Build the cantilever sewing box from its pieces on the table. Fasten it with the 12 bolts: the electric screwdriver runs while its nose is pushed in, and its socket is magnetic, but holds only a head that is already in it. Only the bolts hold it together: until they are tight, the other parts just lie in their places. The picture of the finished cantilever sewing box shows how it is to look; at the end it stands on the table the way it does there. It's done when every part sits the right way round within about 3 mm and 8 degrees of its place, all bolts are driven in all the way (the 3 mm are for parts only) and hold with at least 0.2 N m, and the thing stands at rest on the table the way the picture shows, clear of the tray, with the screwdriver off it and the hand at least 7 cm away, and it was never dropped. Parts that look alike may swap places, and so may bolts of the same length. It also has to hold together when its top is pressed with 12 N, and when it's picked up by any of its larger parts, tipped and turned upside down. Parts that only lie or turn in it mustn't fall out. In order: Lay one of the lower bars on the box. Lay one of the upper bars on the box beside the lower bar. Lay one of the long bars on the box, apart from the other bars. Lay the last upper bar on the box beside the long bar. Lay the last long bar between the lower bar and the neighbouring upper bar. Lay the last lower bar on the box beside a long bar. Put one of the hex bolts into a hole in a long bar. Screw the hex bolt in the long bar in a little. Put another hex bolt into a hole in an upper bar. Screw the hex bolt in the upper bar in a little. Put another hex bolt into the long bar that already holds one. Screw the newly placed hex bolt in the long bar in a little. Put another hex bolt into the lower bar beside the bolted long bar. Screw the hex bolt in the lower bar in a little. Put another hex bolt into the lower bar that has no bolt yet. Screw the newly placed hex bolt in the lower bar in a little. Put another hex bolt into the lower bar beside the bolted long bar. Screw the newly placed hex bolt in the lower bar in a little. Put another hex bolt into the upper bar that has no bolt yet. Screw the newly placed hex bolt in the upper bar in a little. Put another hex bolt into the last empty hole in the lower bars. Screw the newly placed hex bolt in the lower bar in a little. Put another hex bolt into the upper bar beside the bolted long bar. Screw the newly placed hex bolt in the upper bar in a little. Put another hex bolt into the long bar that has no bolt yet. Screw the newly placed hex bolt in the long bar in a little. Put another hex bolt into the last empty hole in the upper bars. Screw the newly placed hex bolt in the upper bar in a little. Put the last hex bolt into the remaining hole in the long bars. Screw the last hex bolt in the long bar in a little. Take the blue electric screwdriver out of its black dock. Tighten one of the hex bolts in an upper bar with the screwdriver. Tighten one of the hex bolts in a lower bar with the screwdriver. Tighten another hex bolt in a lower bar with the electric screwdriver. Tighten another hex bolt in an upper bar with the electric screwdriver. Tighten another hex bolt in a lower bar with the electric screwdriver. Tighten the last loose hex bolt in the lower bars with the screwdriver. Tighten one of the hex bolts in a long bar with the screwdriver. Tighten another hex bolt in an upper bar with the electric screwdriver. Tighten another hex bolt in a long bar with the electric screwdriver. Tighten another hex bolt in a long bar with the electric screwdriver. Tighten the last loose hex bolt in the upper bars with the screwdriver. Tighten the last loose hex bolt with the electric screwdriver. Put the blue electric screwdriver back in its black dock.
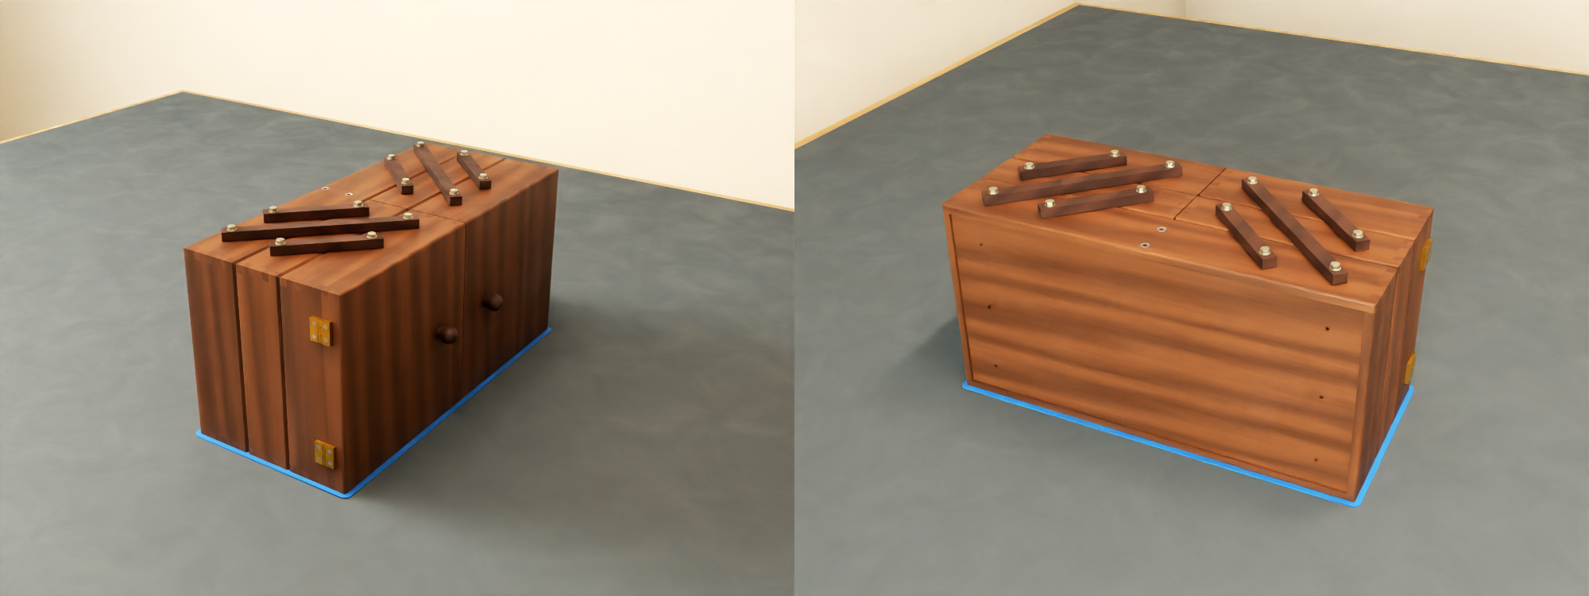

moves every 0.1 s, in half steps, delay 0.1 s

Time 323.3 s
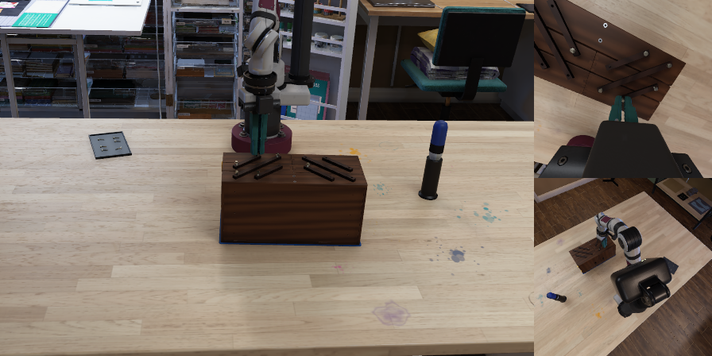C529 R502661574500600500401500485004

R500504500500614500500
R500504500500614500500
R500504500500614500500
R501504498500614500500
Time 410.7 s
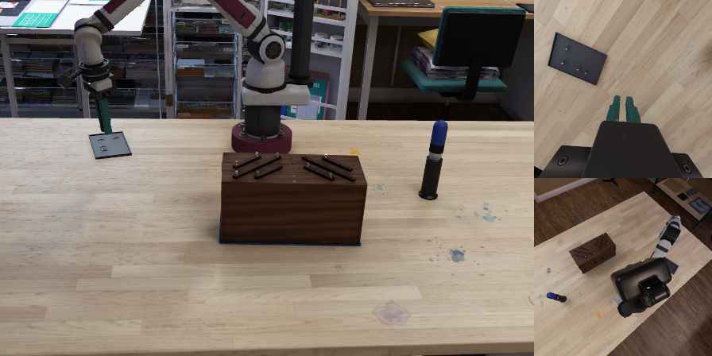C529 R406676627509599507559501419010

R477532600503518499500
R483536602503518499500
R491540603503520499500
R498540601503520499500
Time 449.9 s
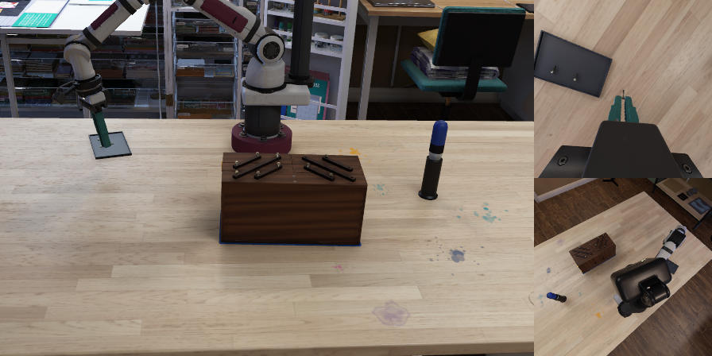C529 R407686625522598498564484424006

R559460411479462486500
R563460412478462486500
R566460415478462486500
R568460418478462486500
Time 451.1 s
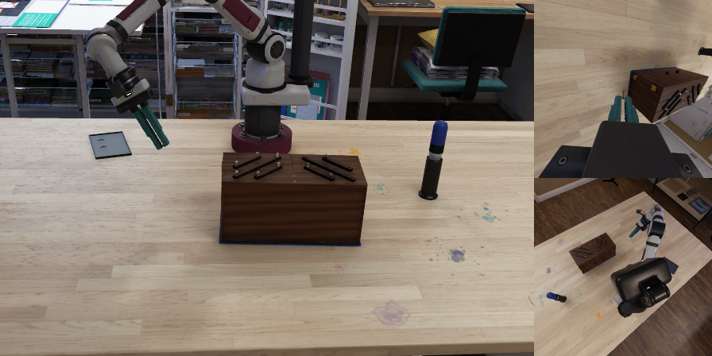C529 R452662578553584486585448506006

R594466444471464485500
R595468447470464483500
R598470450470464483500
R602474453469464485500
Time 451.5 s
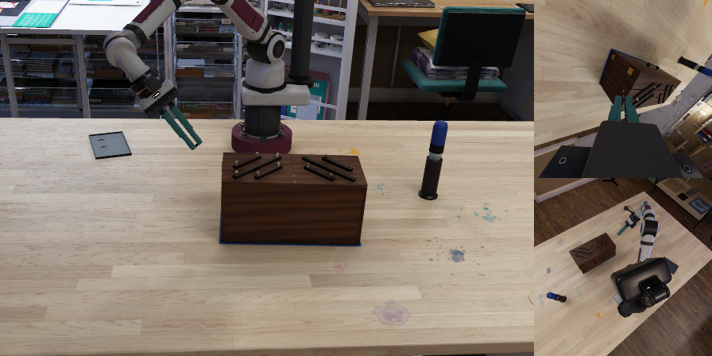C529 R474654565566574487571444543006

R605476457467466484500
R608480460468466482500
R608486466466466482500
R608490471464466481500
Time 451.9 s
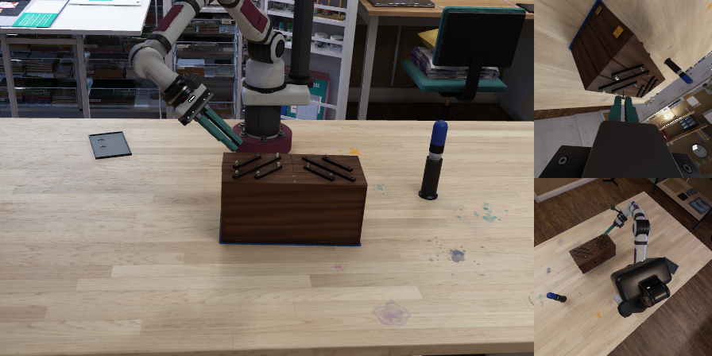C529 R497650556577563489550451571006

R609492475464468481500
R612492478465470479500
R613498481465470479500
R614504485463472478500
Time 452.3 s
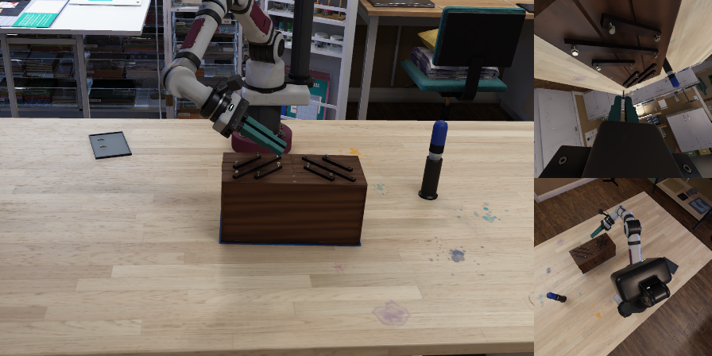C529 R518649552586551494528463589006

R612510491464474476500
R607516498464474476500
R597524503467478480500
R581530506473484482500
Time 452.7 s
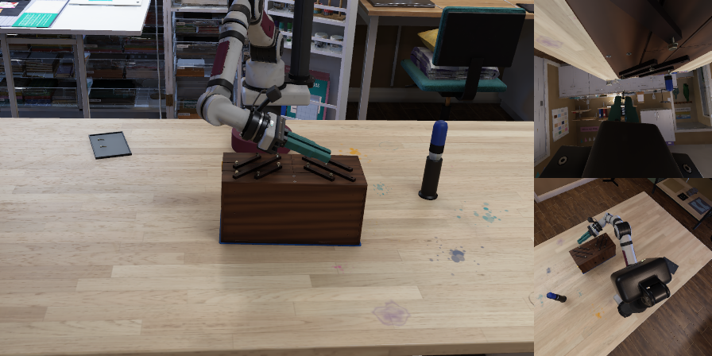C529 R541651551593536501505485599006

R557528506479488486500
R535522504486492491500
R516516502
R504510501
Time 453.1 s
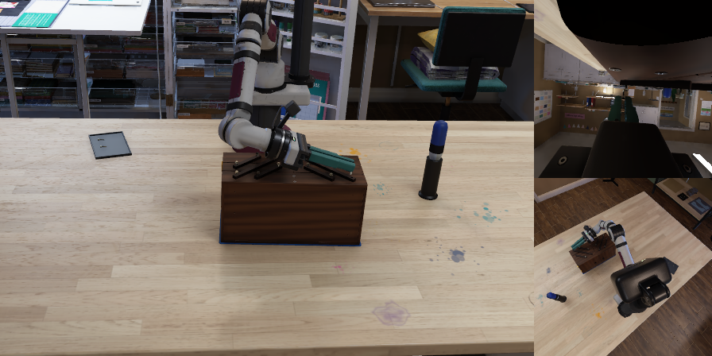C529 R552657552596528504496499600006

R500504500
R500502500
hold
hold
hold
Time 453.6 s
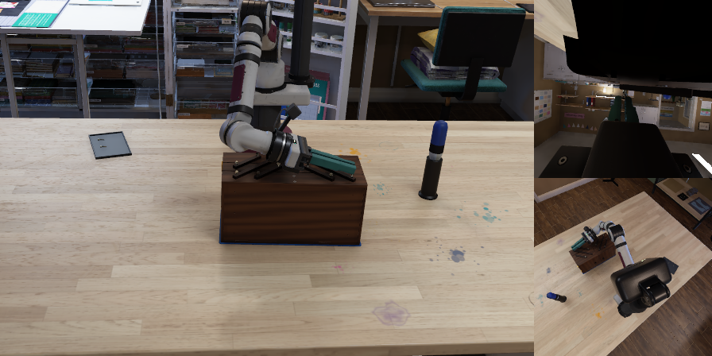C529 R552657552596528504496499600006

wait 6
R500502500
R500504500
R500504500
R502504501
hold
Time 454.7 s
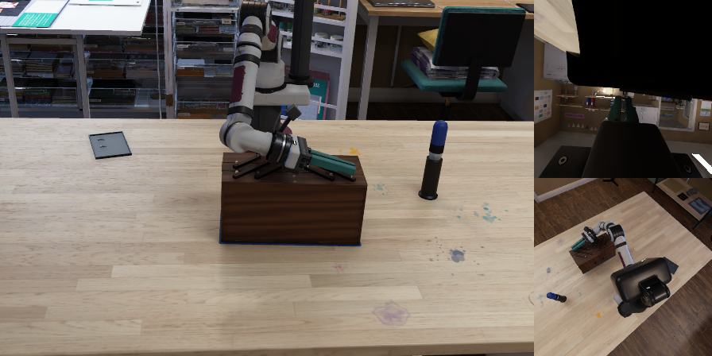C529 R552658553596528504496499600006

hold
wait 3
R498504499
R498508499
hold
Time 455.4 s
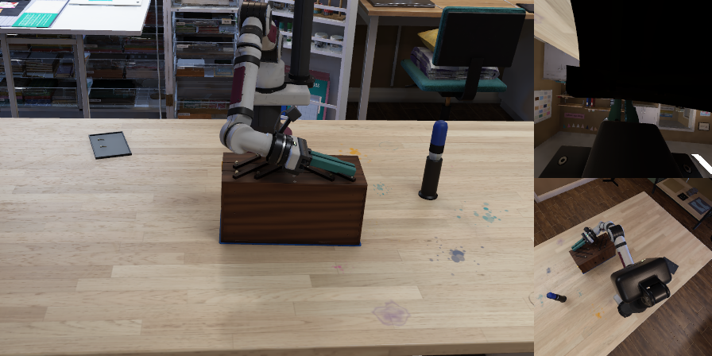C529 R552659552596528504496499600006

hold
hold
hold
hold
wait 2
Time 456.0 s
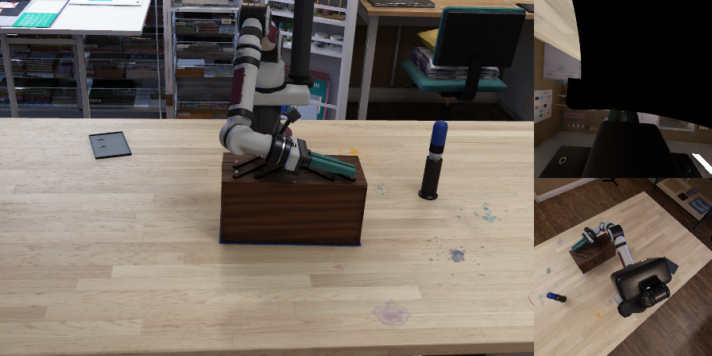C529 R552659552596528504496499600006

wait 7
R500500500
R500498500
R500496500
R502498501
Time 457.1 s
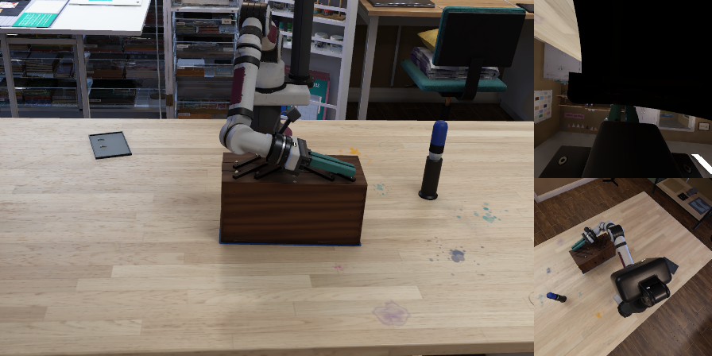C529 R552658552596528504496499600006

hold
R500500500
R498500499
hold
R501500498
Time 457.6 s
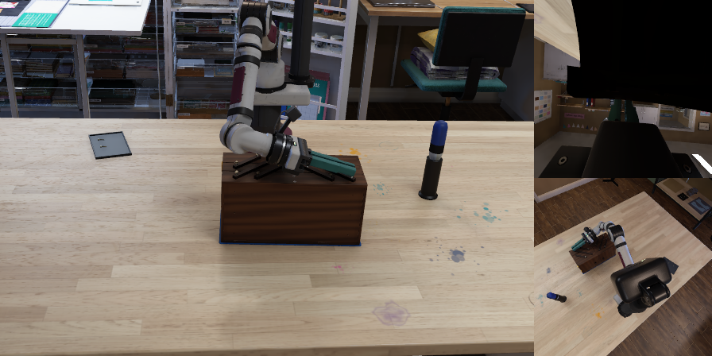C529 R552658552596528504496499600006

hold
hold
R499502502
R499504502
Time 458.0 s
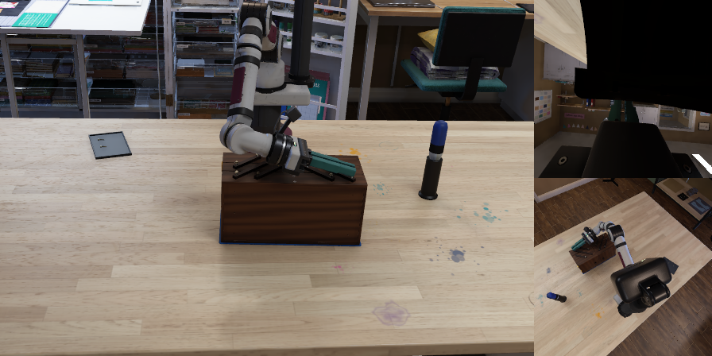C529 R553659552596528504496499600006

R499504502
hold
R500502500
hold
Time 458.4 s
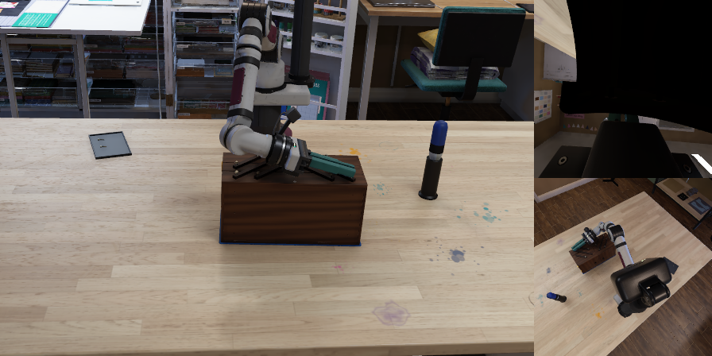C529 R552659553596528504496498600006

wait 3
R502500501
hold
R502504501
R500506500
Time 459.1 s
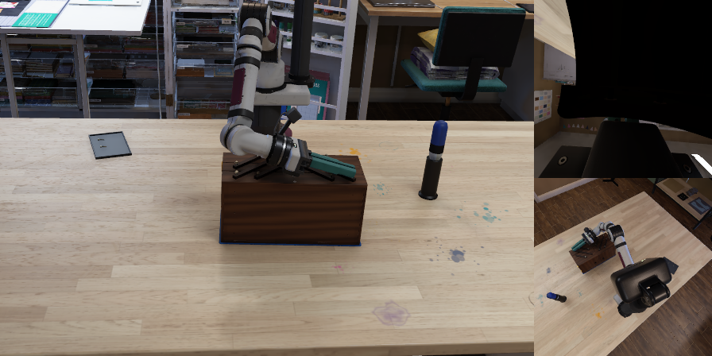C529 R553659553596528504496499600006

hold
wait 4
R501502498498500499514
R501502498498500499507
hold
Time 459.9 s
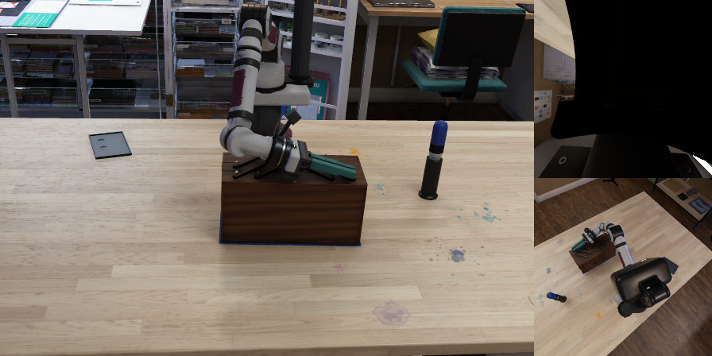C529 R553660553596527504496499600006

hold
hold
hold
R500498500
R500496500
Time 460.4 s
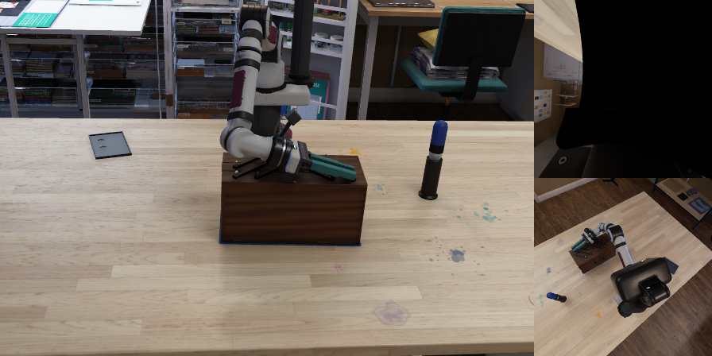C529 R553660553596528504496499600013

R500494500497498501505
R499490502492490506500
R501488503483482511500
R501490503475472517500
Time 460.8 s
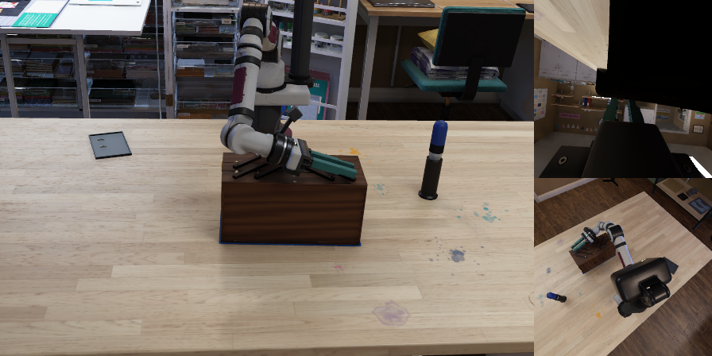C529 R553659553595530507491503600018

R499494504468464518500
R497496503461460520500
R497498501458456521500
R498498499460454522503
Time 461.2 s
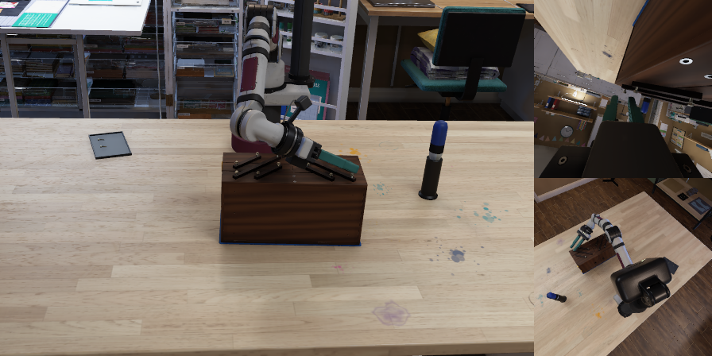C529 R552657553583550524459527587018

R500500500460454522500
R500502500459454519500
R500502500459452519495
R499502502462450518500
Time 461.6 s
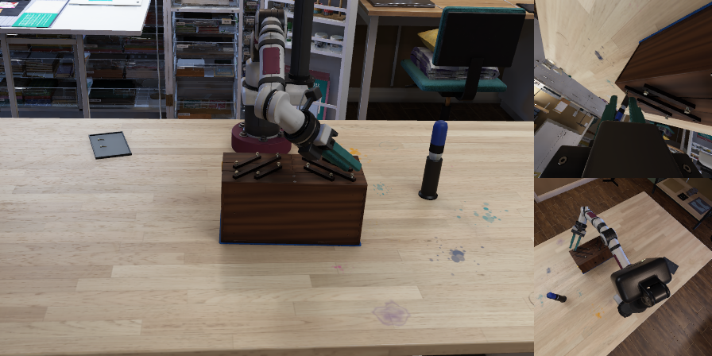C529 R552657553564569532428540557021

R500502500462450518500
R500504500464450519500
R500504500464450517500
R500504500464448517500
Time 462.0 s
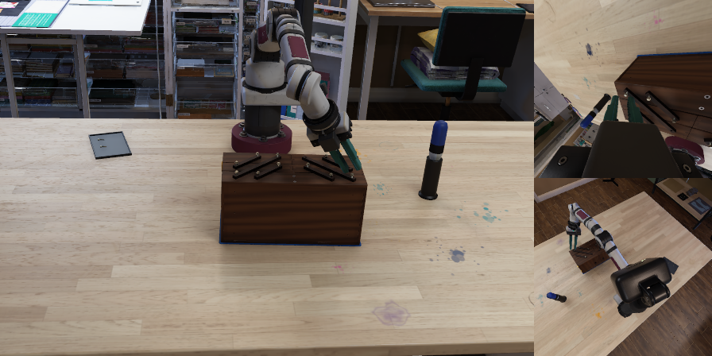C529 R552658554542585531409540514016

R500504500465448519500
R500506500465448519500
R500506500468446518500
R498506499468446518500
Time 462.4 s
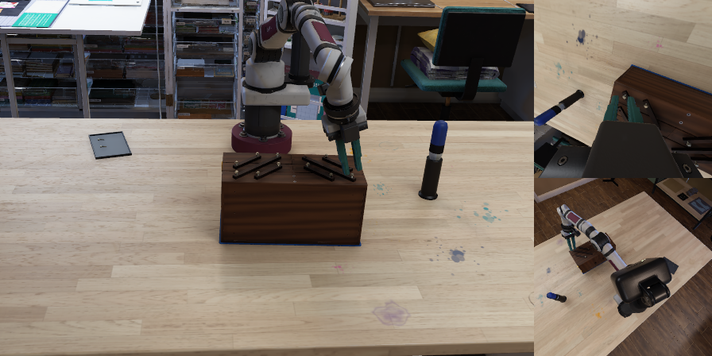C529 R552659554520596520408526469016

R498504499470448519500
R500502500472454518500
R502502501478462515500
R502500501483472511500
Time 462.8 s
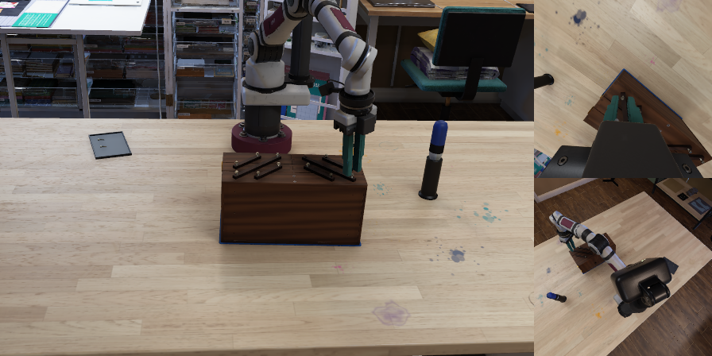C529 R552660553505600506422507438016

R502500501491484507500
R502500501497492503500
hold
hold
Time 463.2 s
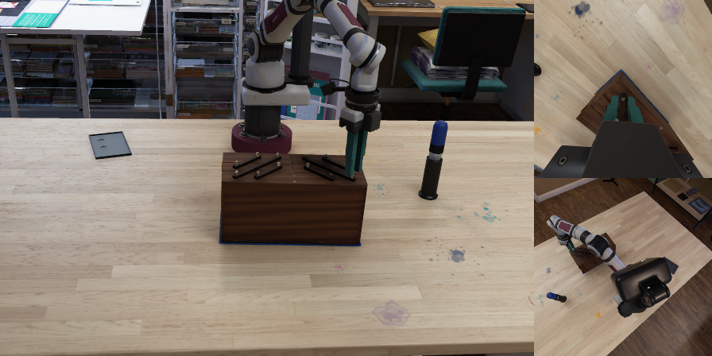C529 R552660554500600500429500430016

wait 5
R500502500
R498506499
R499510497
hold
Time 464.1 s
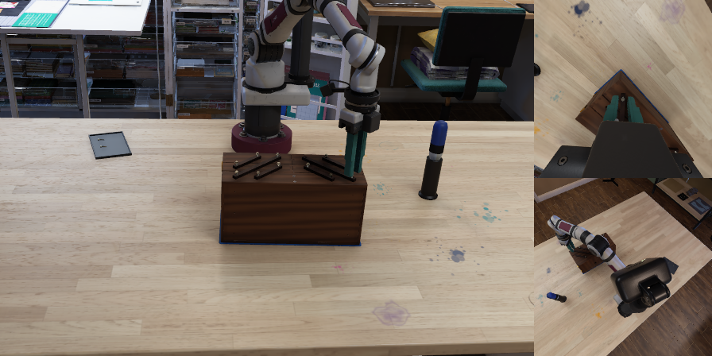C529 R552661553500600500429500430016

R500502500500500500484
hold
hold
hold
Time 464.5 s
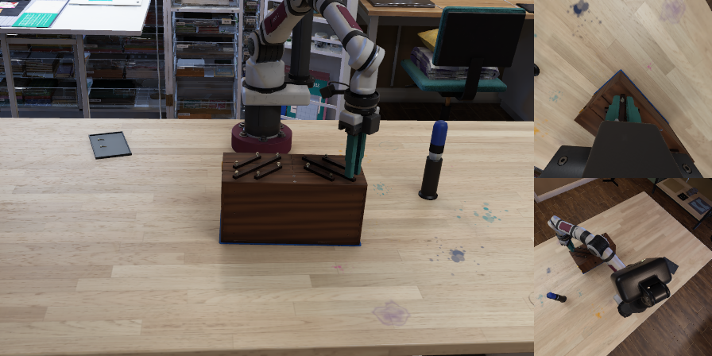C529 R552661553500600500429500430005

hold
hold
R500500500500490500508
R500500500500456500500
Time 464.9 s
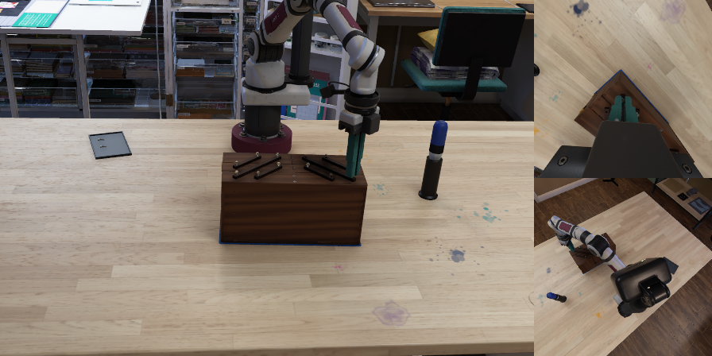C529 R552661553500600500431500428009

R500500500498422499500
R500500500498408499500
R500500500500406500500
R501500498500406500500
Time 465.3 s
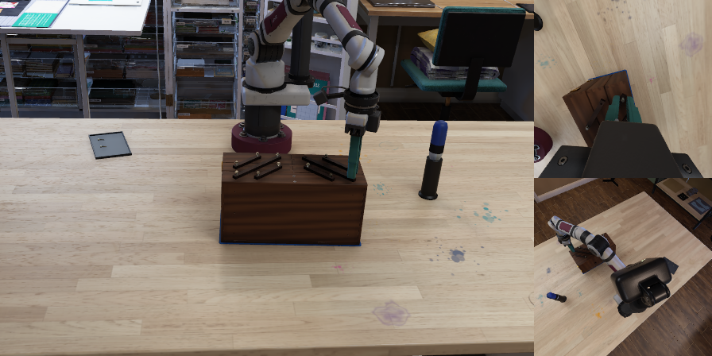C529 R551661553500600500477500403012

R500500500500418500500
R500500500498452499500
R500500500498484499488
hold
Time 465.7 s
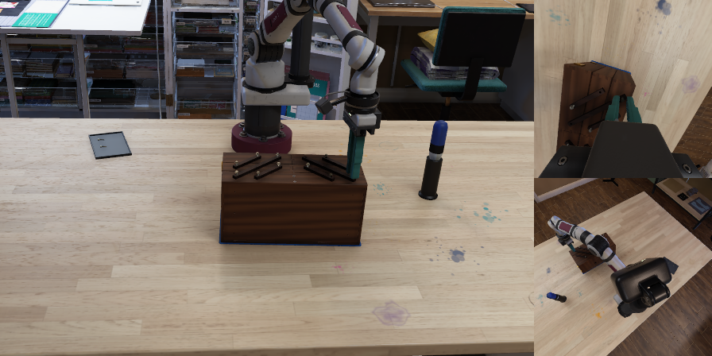C529 R551661553500600500524500403012

hold
hold
R500500500500490500507
R500500500500454500500
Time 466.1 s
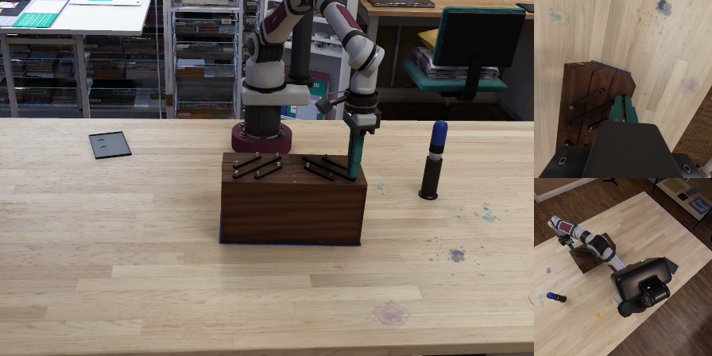C529 R551661553500600500527500404004

R500500500500422500500
R500500500500408500500
R500500500498406499500
R500500500498406499500
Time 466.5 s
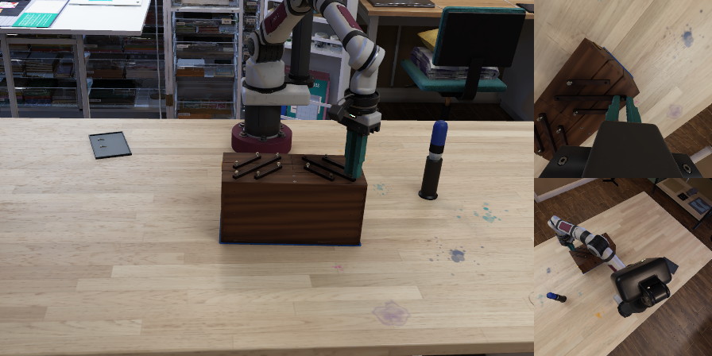C529 R551661553500600500573500431011

R500500500500416500500
R500500500500452500500
R500500500500484500488
hold
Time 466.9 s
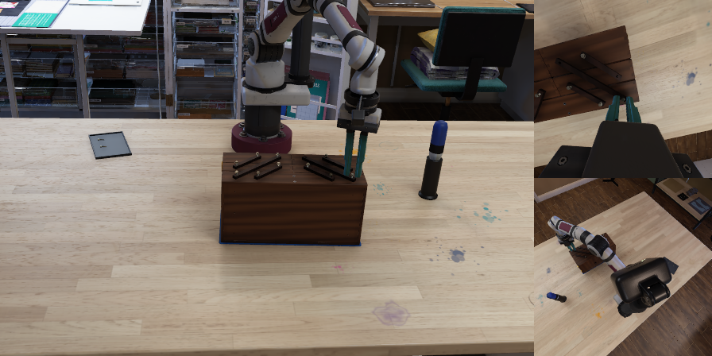C529 R551661553500600500596500473011

hold
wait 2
R500502500
R500504500500514500500
R500504500500556500500
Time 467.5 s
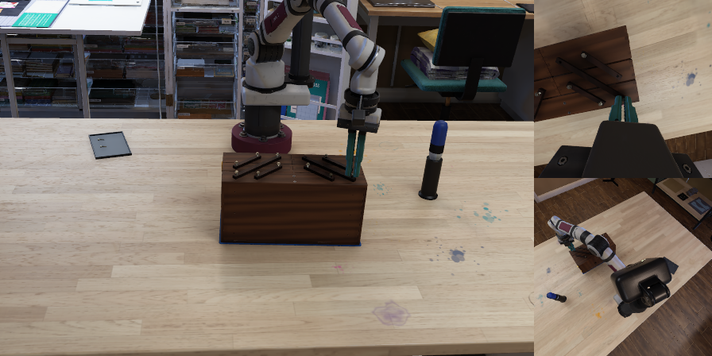C529 R551661552500600500596500471004

R500504500500594500500
R500504500500612500500
R500504500502614501500
R500504500502614501500
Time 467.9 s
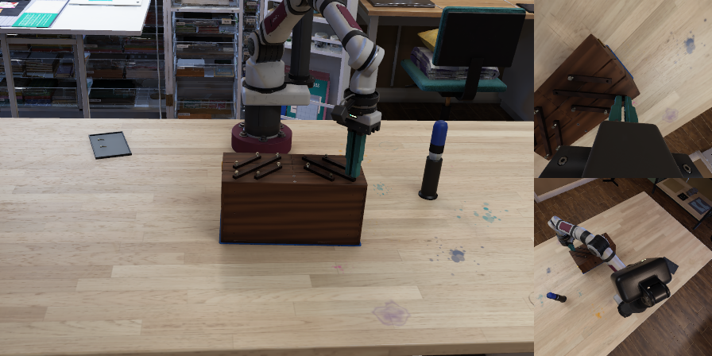C529 R551661553500600500557500418004

R500504500500614500500
R500504500500614500500
R500504500502616501500
R503504499502614501500
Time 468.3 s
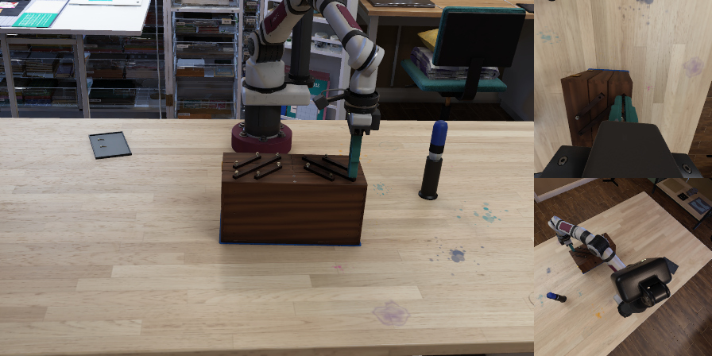C529 R551661553500600500478500402004

R503504499500614500500
R503504499500614500500
R501504498500614500500
R501504498500616500500
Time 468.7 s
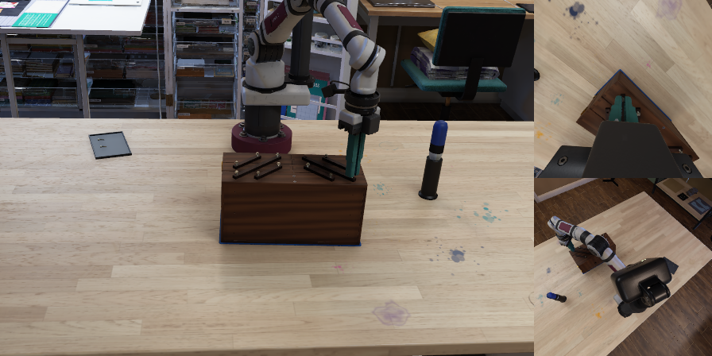C529 R552661554499600501413500451004

R501504498498616499500
R501504498498614499500
R501504498500614500500
R499504497500614500500
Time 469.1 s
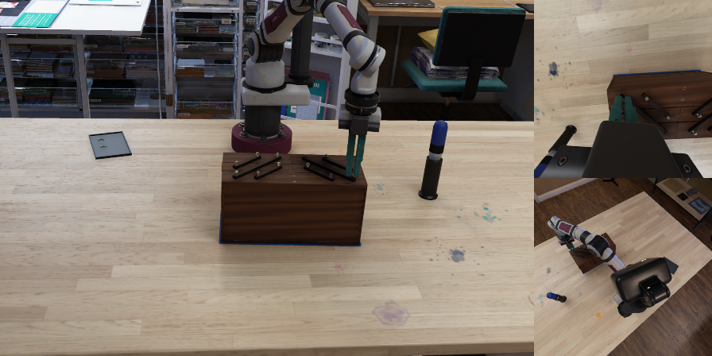C529 R552661553500600500405500532004

R499504497500614500500
R499502497500614500500
R498502499499616502500
R498502499499614502500
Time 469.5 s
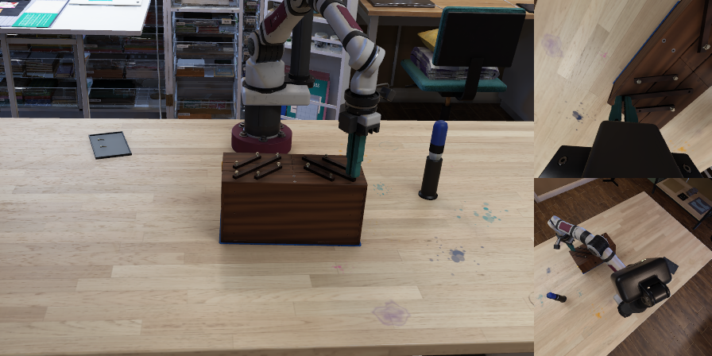C529 R552661553500600501451499587004

R498502499499614502500
R498502499500614500500
R498502499500616500500
R498502499500616500500
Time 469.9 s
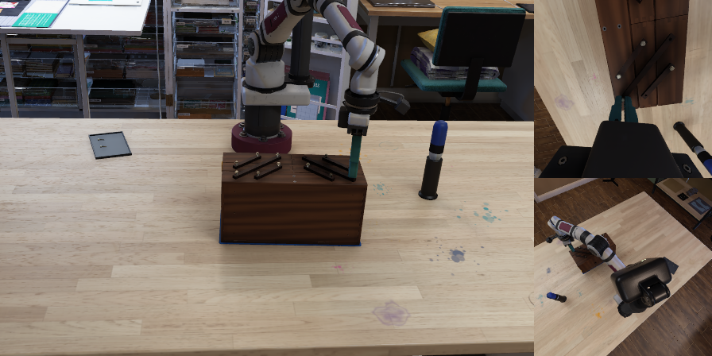C529 R552662552501600500541500591004

R498504499501614503500
R498502499501614503500
R500502500501600503500
R499502502500560500500
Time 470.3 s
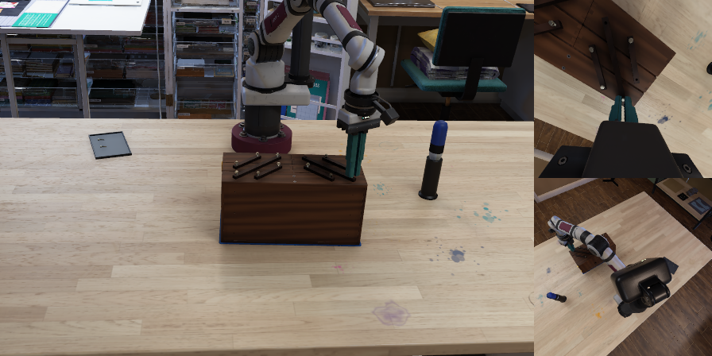C529 R552662552500600500591500540004

hold
hold
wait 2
R500500500
R500498500
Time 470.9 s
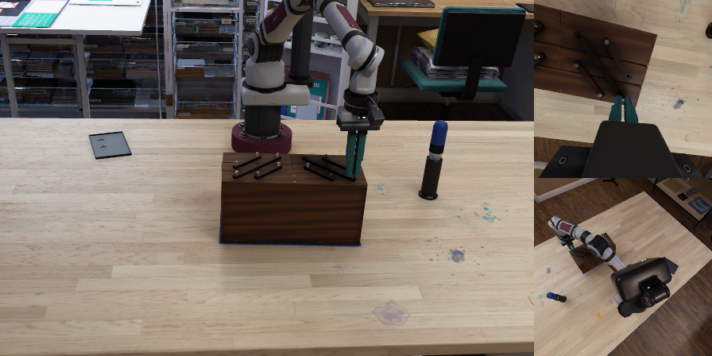C529 R552662552500600500599500515004

R500496500
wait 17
R500496500500500500515
R500496500500500500509
hold
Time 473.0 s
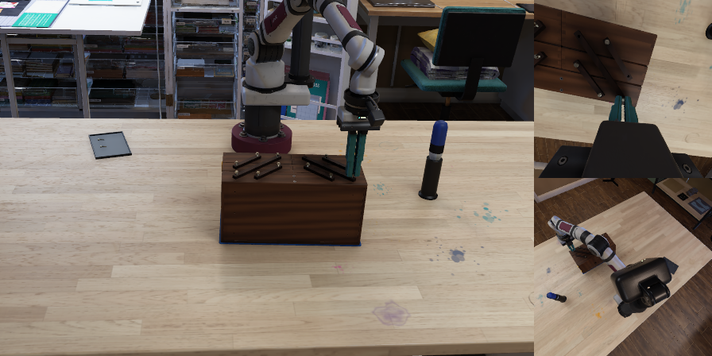C529 R552662552500600500599500515004

hold
R498498499
R494492498
R482484496500504500500
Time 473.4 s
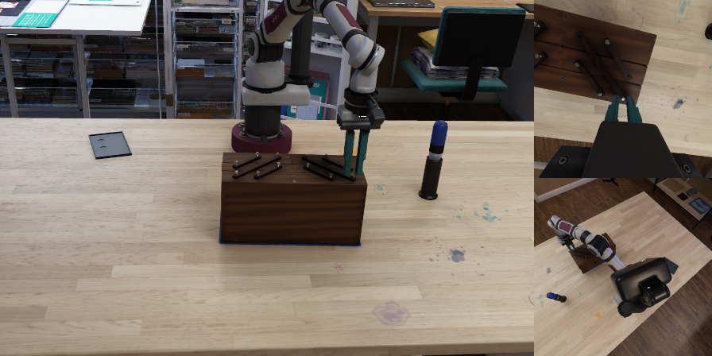C529 R551660552500600500599500515013

R465476490500506500500
R445474482501510503503
R421474478501514503500
R406476477502518501500
